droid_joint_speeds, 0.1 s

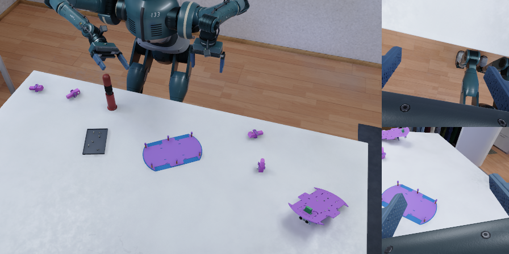R joints 124 27 -111 96 67 -12 25, 572 59 352, 60 76 -23, 76 -45 47, 110. L joints -21 130 34 81 126 -101 14, 426 405 320, 0 1 -100, 0 -100 -1, 110. Torso joints 256. Base. Camera 1682 720 1378, -64 -20 -74, -29 96 0

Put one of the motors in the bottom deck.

[-0.10, 0.35, -0.07, 0.00, 0.51, -1.13, 0.77, 0.00, 0.00, 0.00, 0.00, 0.00, 0.00, 0.00, 0.00, 0.00, 0.000, 0.000, 0.000, 0.00]
